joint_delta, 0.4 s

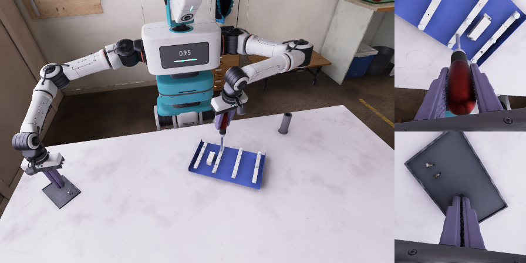R joints 56 79 -74 72 -90 71 -9, 395 -602 15, 0 0 -100, 2 -100 0, 2. L joints 97 37 -93 108 -68 90 87, 359 114 191, -26 -8 -96, 28 -96 0, 35. Torso joints 344. Base. Camera 1037 -87 801, -73 10 -68, 17 98 -4

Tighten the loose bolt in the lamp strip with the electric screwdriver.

R499499500498501499499498 L501499501498503502499490
